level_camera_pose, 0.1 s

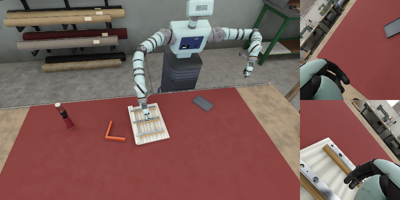R -14 908 652, 0 100 -1, 25 -1 -97, 34, tips 12 16 104, 20 63 106, 6 63 105. L 739 808 973, 0 100 0, 21 0 98, 18, tips 14 -18 90, 14 -61 91, 5 -36 62. Base. Camera 981, 1 75 66, 100 -1 0
R496727413500600499525499403034t500500500i500500500m500500500 L685702493500600500521500598018t500500500i500500500m500500500 B500500500

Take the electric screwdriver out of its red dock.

R496726413500600500525500403034
